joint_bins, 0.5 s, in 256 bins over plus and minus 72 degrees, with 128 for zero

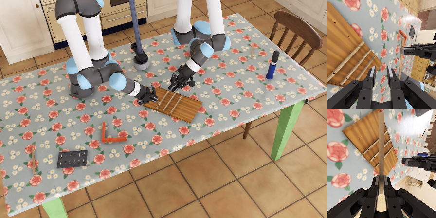R joints 2 2 127 129 48 -1, 465 -110 916, -3 67 -74, -3 74 67, 9. L joints 13 7 129 149 47 18, 437 22 916, 0 -71 -71, 0 -71 71, 26. Camera 1603 -565 2151, -62 28 -73, 42 91 -1

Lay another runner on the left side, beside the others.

142 144 125 158 126 151 0 128 128 128 128 128 128 78
